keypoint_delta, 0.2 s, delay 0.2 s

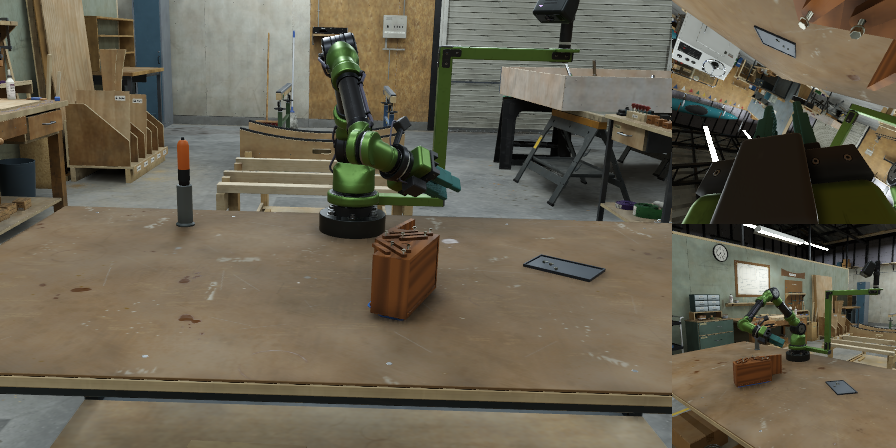R 228 278 1315, 79 41 45, -61 58 54, 26. Camera 473, 1 26 97, 100 -3 0

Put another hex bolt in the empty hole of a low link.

R569477513438537568427546515
